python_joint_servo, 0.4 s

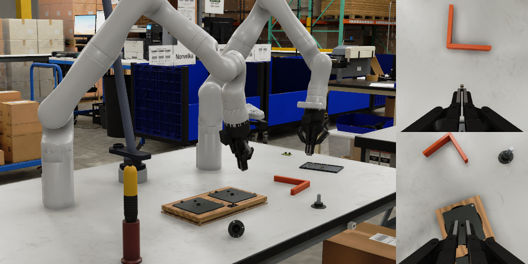R joints 50 39 20 91 -39 52 -121, 435 76 892, -8 31 -95, 93 -32 -19, 11. L joints -48 31 -16 112 -9 44 117, 402 494 867, 6 -25 -97, -97 -24 0, 2. Camera 1469 -1156 1275, -69 70 -18, 71 71 1
right.servo_j([0.871, 0.672, 0.346, 1.587, -0.680, 0.908, -2.110])
right.gripper.move(0.011)
left.servo_j([-0.838, 0.538, -0.274, 1.951, -0.148, 0.764, 2.040])
left.gripper.move(0.002)

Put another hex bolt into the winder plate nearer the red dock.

right.servo_j([0.764, 0.680, 0.153, 1.544, -0.808, 0.868, -1.754])
left.servo_j([-0.890, 0.489, -0.418, 2.066, -0.326, 0.755, 2.084])
left.gripper.move(0.000)
